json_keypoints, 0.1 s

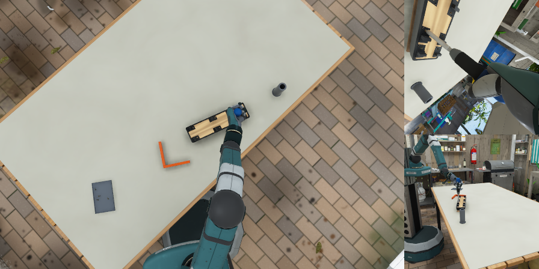R 634 -334 219, 39 -88 -29, 85 46 -26, 0, tips 36 63 103, 20 35 71, 5 36 69. Base. Camera 432 -86 1386, 11 -3 -99, -22 -98 1
{"arm": {"points": [587.1, -229.3, 253.2, 625.1, -339.0, 221.3, 642.0, -329.8, 216.1], "thumb": [35.7, 62.5, 102.6], "index": [19.6, 35.0, 71.1], "middle": [5.5, 35.8, 69.4]}, "base": [0.0, 0.0, 0.000]}

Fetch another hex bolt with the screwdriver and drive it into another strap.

{"arm": {"points": [586.3, -229.0, 253.8, 624.1, -338.8, 222.3, 641.1, -329.7, 217.0], "thumb": [34.2, 65.0, 101.3], "index": [21.7, 45.0, 58.0], "middle": [5.7, 44.7, 53.5]}}
